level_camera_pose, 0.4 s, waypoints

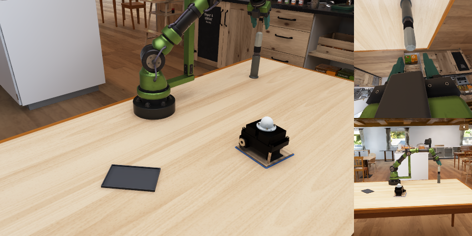R 401 292 1466, 31 85 44, -82 0 58, 52. Camera 553, 0 48 88, 100 0 0
R600573617531585544418500558052

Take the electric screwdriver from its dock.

R601595616
